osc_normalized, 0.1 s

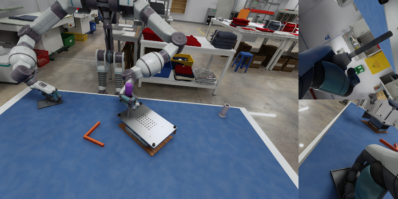R 523 -261 761, -8 7 -99, 12 99 6, 0, tips 24 44 133, 27 73 136, 9 54 92. L 757 369 996, 65 75 -4, -76 65 -7, 0, tips 48 -74 129, 29 -47 86, 8 -47 83. Base. Camera 1327 406 1461, -80 2 -60, -5 99 10

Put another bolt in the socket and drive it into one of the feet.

[0.004, 0.002, 0.000, 0.000, 0.000, 0.000, 0.99, 0.000, 0.000, 0.000, 0.000, 0.000, 0.000, 0.000, 0.000, 0.000, 0.000, 0.000, 0.000, 0.000, 0.000, 0.000, 1.00, 0.000, 0.000, 0.000, 0.000, 0.000, 0.000, 0.000, 0.000, 0.000, 0.000, 0.000, 0.000]
